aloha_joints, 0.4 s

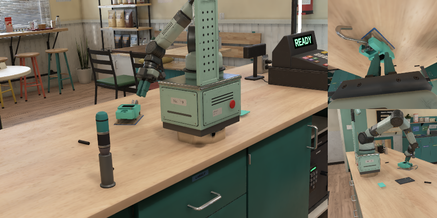R joints 56 62 47 111 -22 36 -98, 411 -68 112, -4 53 -85, -100 -7 0, 15. Camera -1038 1251 552, 68 -69 -26, -72 -69 -5
[0.976, 1.087, 0.826, 1.936, -0.379, 0.630, -1.703, 0.16]

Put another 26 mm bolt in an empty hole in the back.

[1.192, 1.141, 0.854, 1.885, -0.408, 0.891, -1.953, 0.16]
